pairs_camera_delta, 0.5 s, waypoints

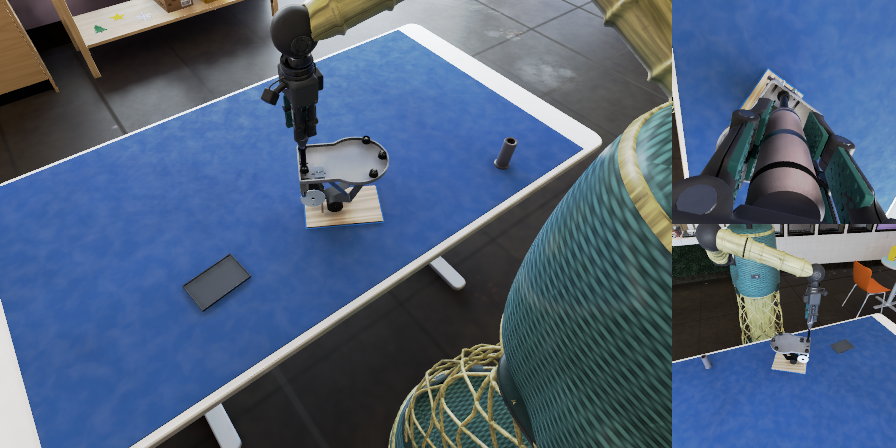R -78 -220 960, -3 51 86, -45 -77 45, 34. Base. Camera 981, 0 -61 -79

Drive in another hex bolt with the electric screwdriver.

position x=+0 y=+0 z=-1 grip=-34 | base forward=+0 left=+0 turn_left=+0.0
